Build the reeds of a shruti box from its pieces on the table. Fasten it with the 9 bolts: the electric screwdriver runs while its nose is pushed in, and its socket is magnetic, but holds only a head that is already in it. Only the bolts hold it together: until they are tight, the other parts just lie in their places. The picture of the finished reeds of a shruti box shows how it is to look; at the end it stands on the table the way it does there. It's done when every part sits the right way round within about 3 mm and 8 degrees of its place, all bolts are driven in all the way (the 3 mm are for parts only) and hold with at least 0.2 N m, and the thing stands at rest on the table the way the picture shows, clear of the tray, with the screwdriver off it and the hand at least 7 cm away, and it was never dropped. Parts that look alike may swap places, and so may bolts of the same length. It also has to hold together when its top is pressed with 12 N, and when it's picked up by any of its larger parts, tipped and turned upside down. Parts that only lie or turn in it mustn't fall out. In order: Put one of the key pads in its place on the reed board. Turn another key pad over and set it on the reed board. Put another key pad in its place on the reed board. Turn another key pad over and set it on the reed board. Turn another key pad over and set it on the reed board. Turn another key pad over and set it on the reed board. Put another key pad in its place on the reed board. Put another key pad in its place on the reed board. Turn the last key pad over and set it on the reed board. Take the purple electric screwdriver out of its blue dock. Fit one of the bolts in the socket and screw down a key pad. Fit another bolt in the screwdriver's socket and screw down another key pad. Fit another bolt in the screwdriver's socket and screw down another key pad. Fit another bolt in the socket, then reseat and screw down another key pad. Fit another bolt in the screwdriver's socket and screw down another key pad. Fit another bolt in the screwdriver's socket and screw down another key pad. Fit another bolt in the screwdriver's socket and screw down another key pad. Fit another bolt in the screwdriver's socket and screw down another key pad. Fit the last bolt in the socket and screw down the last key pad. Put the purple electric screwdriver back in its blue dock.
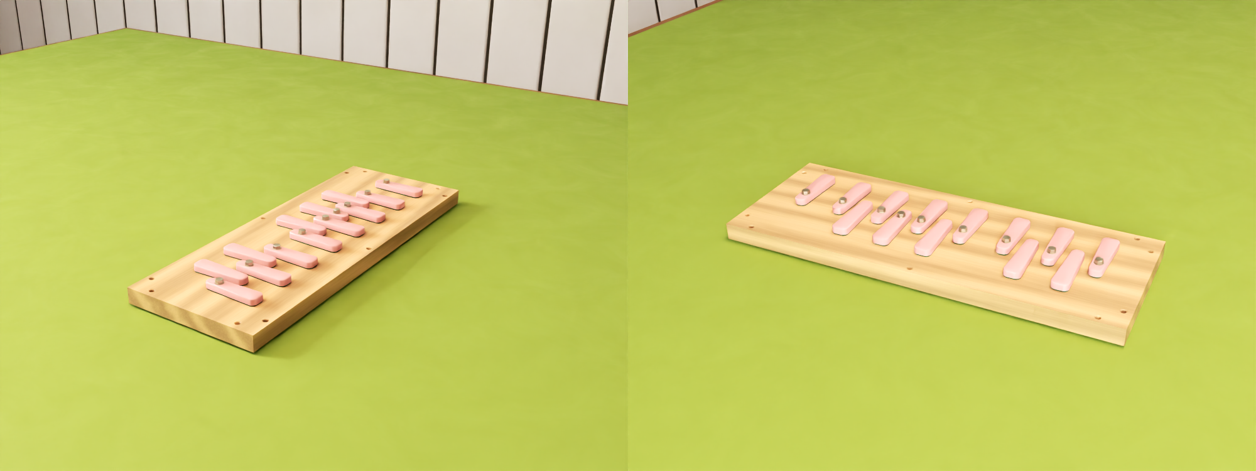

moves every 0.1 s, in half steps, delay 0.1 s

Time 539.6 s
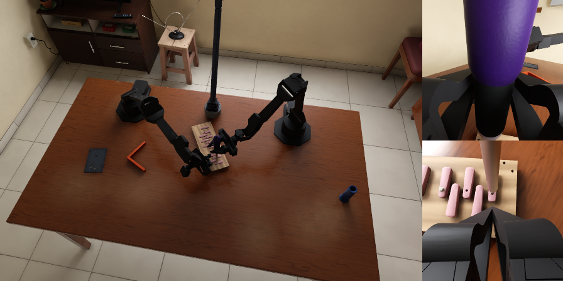C557 R504842437554582522545494411000 L499798436411497455455505589029

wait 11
L501478496
L501474498
L502470501
L501464503
L501460506
L501456506
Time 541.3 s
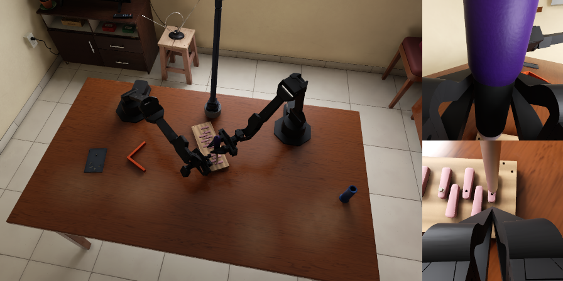C557 R504842437554581522545494411000 L499799435411498454454504589029

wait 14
L499456504
hold
L498458506
L498460506
L498462506
L501466506
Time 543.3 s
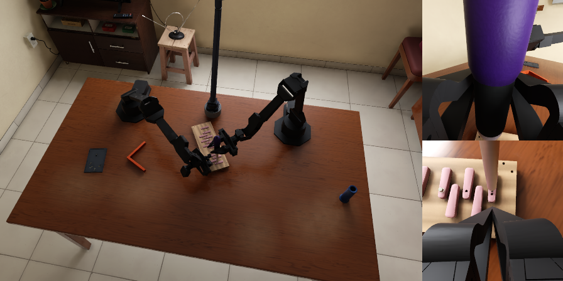C557 R504842437554581522545494411000 L499799436411498454454504589029

L502470504
L502476504
L502476504
hold
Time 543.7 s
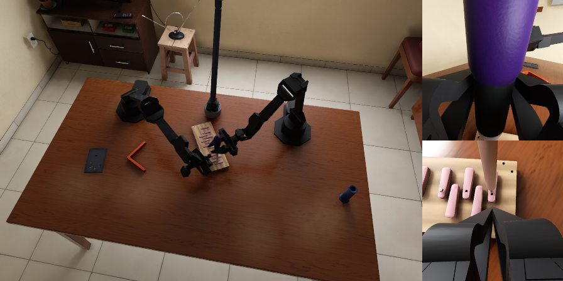C557 R504842437554581522545494411000 L500799436411497454454504589029

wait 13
L498474499
L495474497
L493472495
L493470493
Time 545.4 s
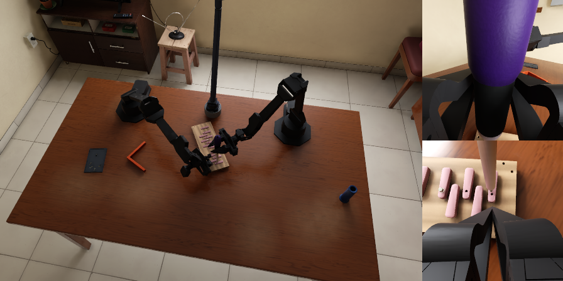C557 R504842437554581522545494411000 L500799436411497455455504589029

L491470492
hold
hold
hold
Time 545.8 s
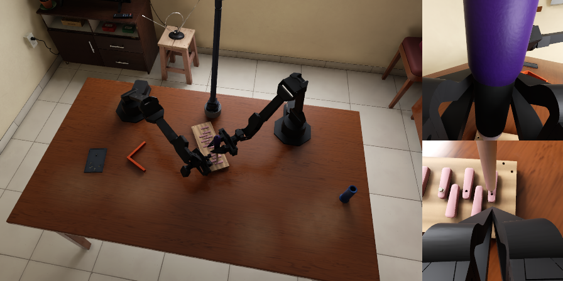C557 R504842437554581522545494411000 L499799436411497455455505589029

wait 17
L497468493
L498468492
L500470493
L502472494
L505478496
L508482496
L508484496
L505484496
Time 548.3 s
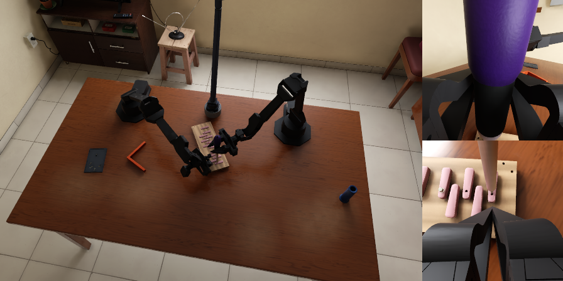C557 R504842437554581522545494411000 L500799436411496455455505589029

hold
hold
hold
L503486495
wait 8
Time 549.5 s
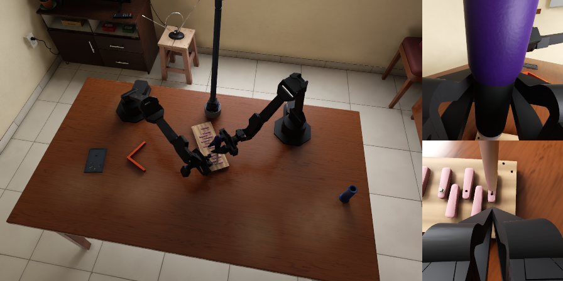C557 R504842437554581522545494411000 L500799436411495455455504589029

hold
L502486497
L501486498
L500486500
hold
L501486503
hold
L498486503
L498488503
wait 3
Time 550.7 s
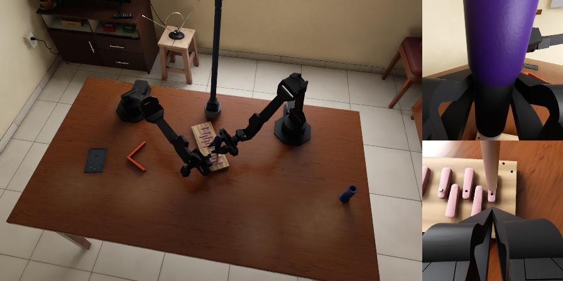C557 R504842437554581522545494411000 L501799436411495454454504589029

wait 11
L498486503
L495478504
L491470503
L486456503
L483442503
L482432505
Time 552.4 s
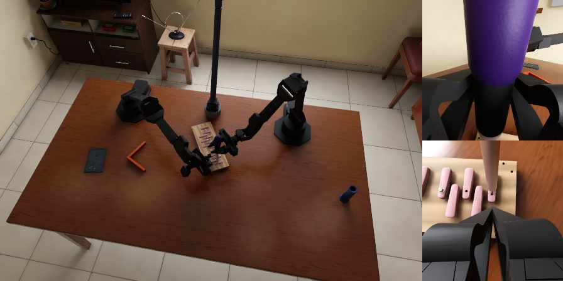C557 R504842437554581522545494411000 L500799435411498454454504589029

L483426503
L489432502
L497446501
L504460501
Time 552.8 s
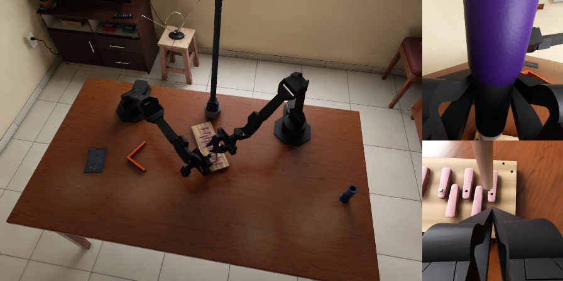C557 R504842437554581522545494411000 L498797436411500454454504589029

L512470501
L514480500
L514486497
hold
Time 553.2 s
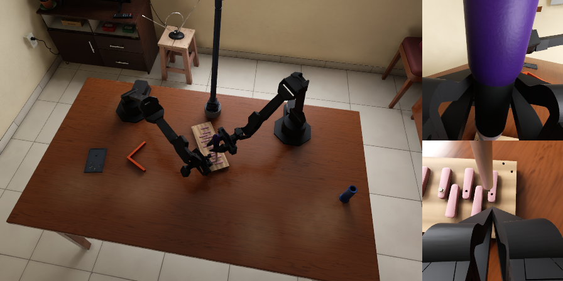C557 R504842437554581522545494411000 L499797437411497455455505589029

L506482495
hold
hold
hold
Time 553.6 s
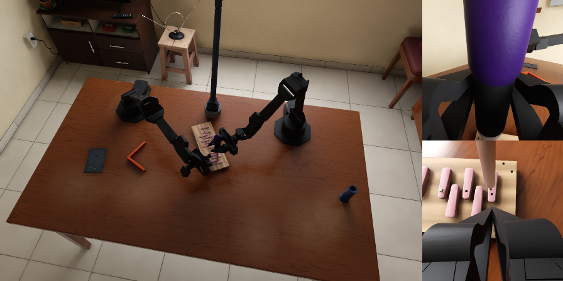C557 R504842437554581522545494411000 L500797436411497455455505589029

hold
hold
hold
hold
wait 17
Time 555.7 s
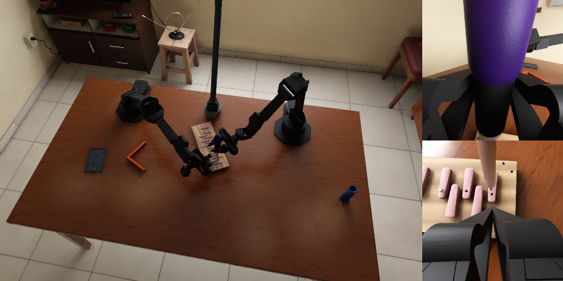C557 R504842437554581522545494411000 L500798436411497455455505589029

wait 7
R508492506 L501476496
R504468498495500497500 L499456497496500509500
R502434487492502494500 L501428503495500511500
R497398483490500493500 L511412520495502511500
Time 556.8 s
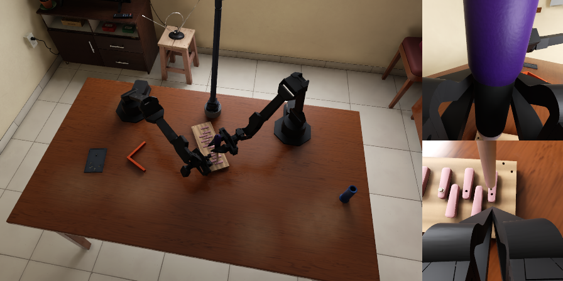C557 R504842437554581522545494411000 L500798436411497455455505589029

R494364484486498493506 L525400541494506513500
R502364487470482491500 L539402563495510511500
R509396494451462490507 L550414578496512509500
R516434501437446493500 L557418583497514508500
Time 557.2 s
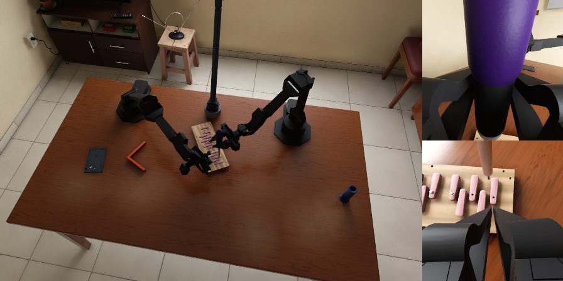C557 R502833437553583520549489413004 L504789442410496457457505590029

R522454510430438496504 L561422584499514509500
R526462515431436498500 L564428583499514509500
R524460514430436500503 L564436580497512508500
R520456509431436501500 L566446577497512508500
